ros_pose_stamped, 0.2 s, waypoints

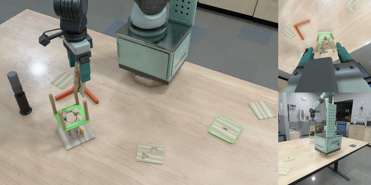R 408 -64 290, 3 -1 -100, 47 88 0, 77. Camera 950 440 893, -63 -34 -70, -48 88 1
pose: {position: {x: 0.4075, y: -0.0637, z: 0.2905}, orientation: {x: 0.244, y: 0.970, z: -0.002, w: 0.016}}
gripper: {position: 0.0773}

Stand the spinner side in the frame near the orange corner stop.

pose: {position: {x: 0.4176, y: -0.0688, z: 0.2891}, orientation: {x: 0.243, y: 0.969, z: 0.012, w: -0.039}}
gripper: {position: 0.0674}
